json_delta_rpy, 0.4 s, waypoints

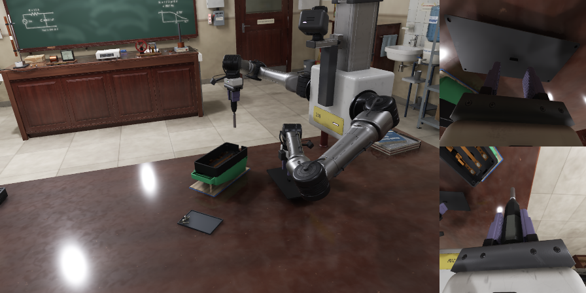R 369 -371 324, 0 -1 -100, 14 -99 1, 29. L 270 11 90, 1 -4 -100, 9 100 -4, 44. Base. Camera 920 1125 779, -27 -87 -41, -95 32 -6

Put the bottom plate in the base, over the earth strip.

{"right": {"position": {"x": 0.0, "y": -0.1, "z": 0.8}, "grip": 0.00}, "left": {"position": {"x": 0.6, "y": 0.7, "z": -42.6}, "rotation": {"roll": 0.3, "pitch": 0.2, "yaw": 0.0}, "grip": 0.32}}
